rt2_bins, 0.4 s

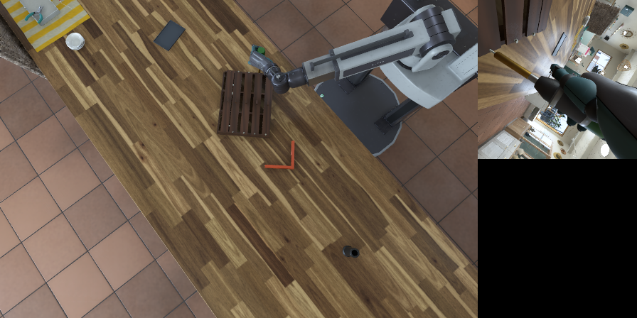R 476 -434 174, -73 -63 -27, 68 -73 -12, 0, tips 65 96 78, 21 43 87, 5 34 82, -11 34 77, -28 41 73. Base. Camera 1005 122 1434, -11 -17 -98, -79 61 -2

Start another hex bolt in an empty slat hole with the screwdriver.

0 128 128 128 128 128 128 255 128 128 128 128 128 128 128 128 128 128 128 128 128 128 128 128 128 128
